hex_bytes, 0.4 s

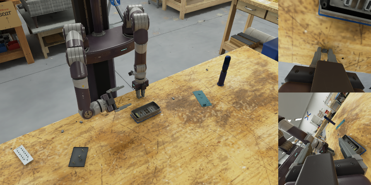R -79 820 938, 85 0 53, 37 71 -60, 92. L 4 991 1137, 0 100 0, -85 0 -53, 25. Base. Camera 1767, 0 65 76, 100 0 0

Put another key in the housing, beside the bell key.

8008008008008008000617FD7FD7FC8067F9801FFF800800800
